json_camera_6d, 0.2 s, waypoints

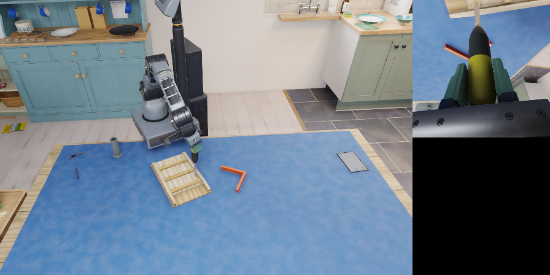R -49 39 1323, 24 63 73, -52 -55 65, 32. Base. Camera 1085, -3 -79 -61
{"arm": {"position": [-0.049, 0.039, 1.323], "rotation": [-0.816, 0.542, -0.199, -0.524, -0.551, 0.649], "gripper": 0.032}, "base": [0.000, 0.000, 0.000]}

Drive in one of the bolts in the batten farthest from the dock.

{"arm": {"position": [-0.049, 0.047, 1.332], "rotation": [-0.797, 0.559, -0.227, -0.546, -0.508, 0.666], "gripper": 0.000}, "base": [0.000, 0.000, 0.000]}
